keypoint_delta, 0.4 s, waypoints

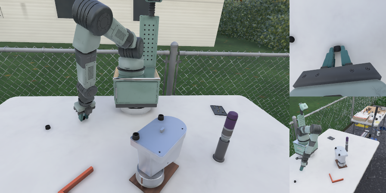R -318 523 752, -29 92 27, 68 0 73, 22. Camera 551, 2 45 89, 100 -4 0

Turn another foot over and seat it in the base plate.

R518520485482475544452475512
